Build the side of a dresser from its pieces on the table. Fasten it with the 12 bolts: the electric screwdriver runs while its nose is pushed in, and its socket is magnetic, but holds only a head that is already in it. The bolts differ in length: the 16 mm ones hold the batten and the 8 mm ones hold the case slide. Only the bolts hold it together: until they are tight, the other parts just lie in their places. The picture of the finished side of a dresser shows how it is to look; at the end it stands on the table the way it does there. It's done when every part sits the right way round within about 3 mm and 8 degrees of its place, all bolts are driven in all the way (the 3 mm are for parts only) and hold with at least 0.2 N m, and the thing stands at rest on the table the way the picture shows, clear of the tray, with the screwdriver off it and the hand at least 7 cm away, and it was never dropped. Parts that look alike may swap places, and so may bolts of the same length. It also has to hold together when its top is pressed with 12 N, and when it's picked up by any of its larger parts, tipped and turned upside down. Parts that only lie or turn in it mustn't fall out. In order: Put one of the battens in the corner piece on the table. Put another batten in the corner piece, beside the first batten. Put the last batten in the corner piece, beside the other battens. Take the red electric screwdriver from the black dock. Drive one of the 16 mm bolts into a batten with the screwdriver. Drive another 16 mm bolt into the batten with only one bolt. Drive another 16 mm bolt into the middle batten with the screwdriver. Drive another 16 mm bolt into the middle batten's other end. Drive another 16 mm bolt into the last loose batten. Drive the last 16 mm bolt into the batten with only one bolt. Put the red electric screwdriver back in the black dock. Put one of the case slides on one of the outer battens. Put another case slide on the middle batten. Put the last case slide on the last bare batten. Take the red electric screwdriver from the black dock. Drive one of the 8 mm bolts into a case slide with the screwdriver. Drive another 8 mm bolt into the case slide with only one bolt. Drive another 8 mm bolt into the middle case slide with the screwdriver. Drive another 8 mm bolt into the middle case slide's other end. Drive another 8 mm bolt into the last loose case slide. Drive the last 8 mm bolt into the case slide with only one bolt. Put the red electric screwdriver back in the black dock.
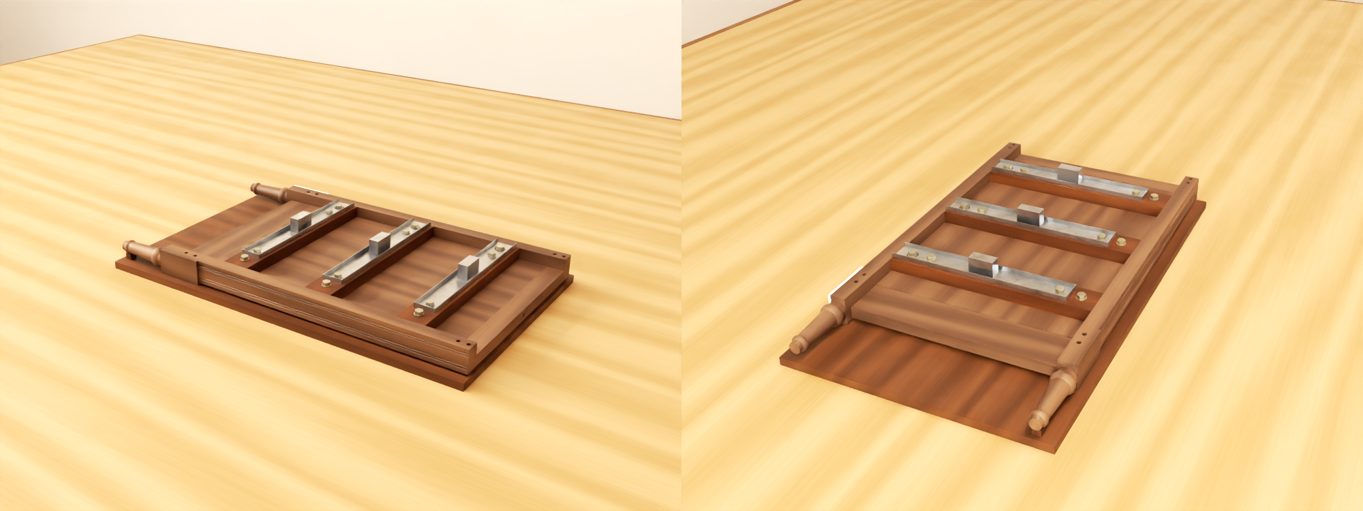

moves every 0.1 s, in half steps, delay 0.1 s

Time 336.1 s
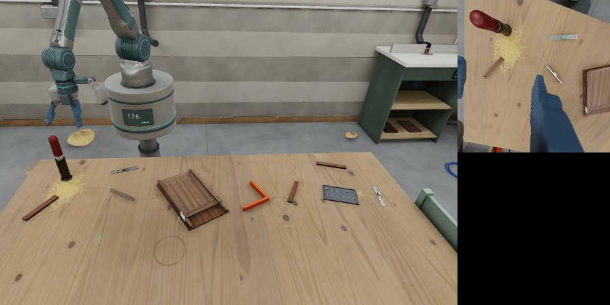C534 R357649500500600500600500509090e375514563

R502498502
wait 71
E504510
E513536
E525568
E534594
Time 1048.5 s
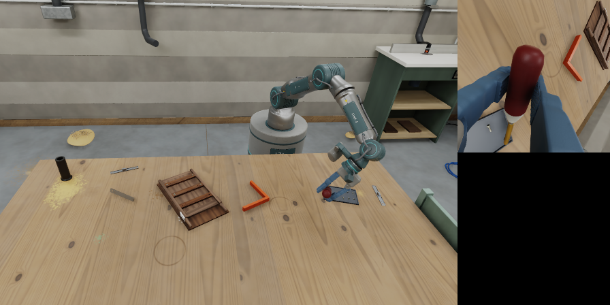C534 R596704474442582498431453555032e607611558

R527526473507464468500
R527518481502468473500
R521512488499476482500
R515506496500486490500
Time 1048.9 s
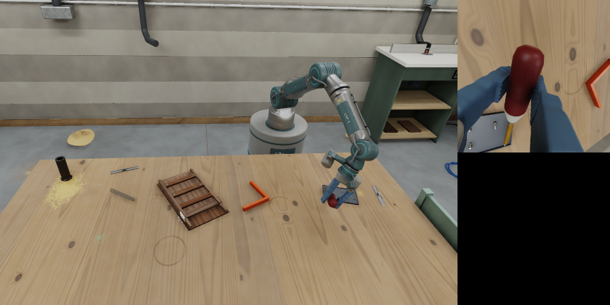C534 R601710468462592489411468533032e602609558

hold
hold
hold
hold
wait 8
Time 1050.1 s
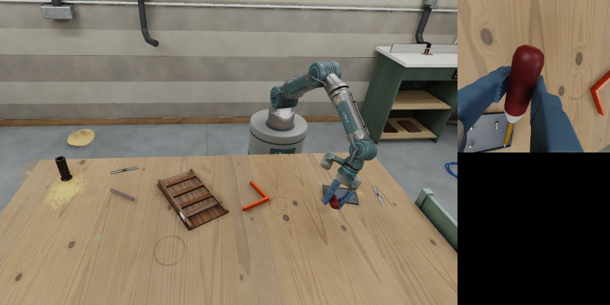C534 R602711468464593488410469531032e602609558

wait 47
R499496503
R498500504501500497500
R497504507499500496500
R497506507499500496500
R499506506499500496500
hold
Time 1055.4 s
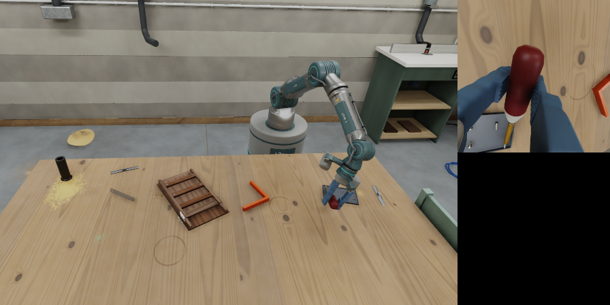C534 R602713469466593488409471531032e602608558

R498498504501500497500
hold
hold
hold
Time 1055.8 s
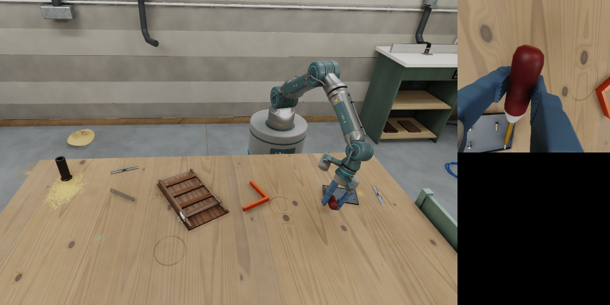C534 R602713469467594488409472531032e601608558

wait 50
R502496503500498500500
R503498505
R503498505
hold
R500496504
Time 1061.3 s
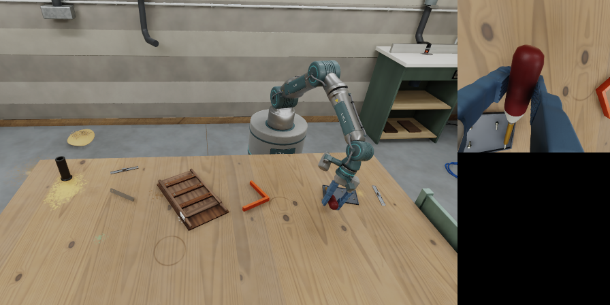C534 R602714469467594488409472530032e602608559

R502496506
hold
R500496504500500496500
R500498504498496489500
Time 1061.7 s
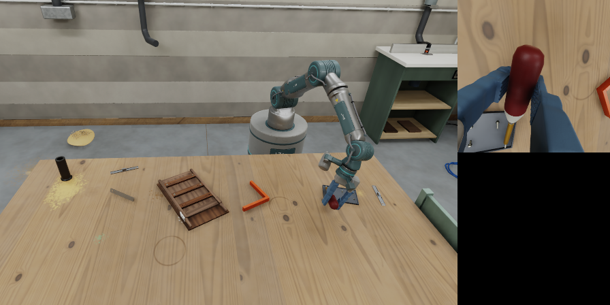C534 R603714470467594488409472530032e601608559

R500498504496492482500
R501498502496492477500
R501498502497494481500
R499498503501500502500
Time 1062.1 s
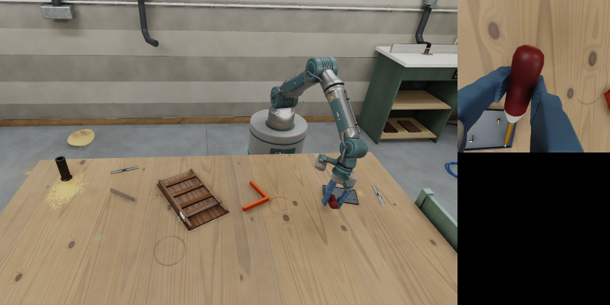C534 R603714470480597484405485526032e597604561

R498494505504506520500
R498492505507510530500
R496490506505512531500
R497490507504512530500
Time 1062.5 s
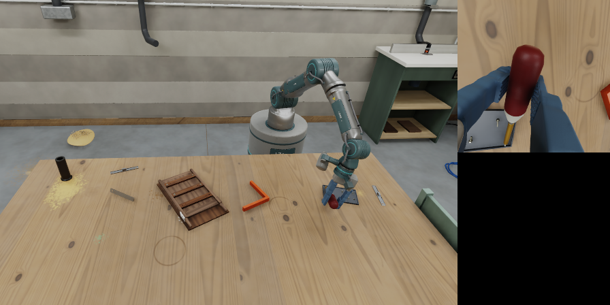C534 R603714470470594488408474529032e601607559

R497490507503510522500
R500498503500502503500
R501502502496494483500
R503502500494488471500
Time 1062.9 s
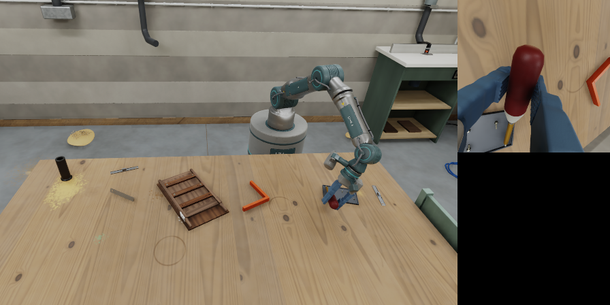C534 R602713471457590492414461533032e605611557

R503502500493488470500
R501500502495492482500
R498498501
R499494498
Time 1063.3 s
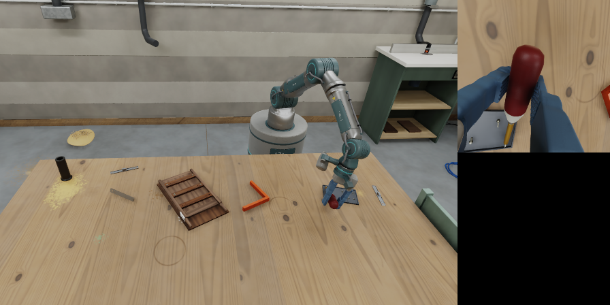C534 R603714470474595486406479528032e600606560

R500492496
R499488494
R497484495
R497480495
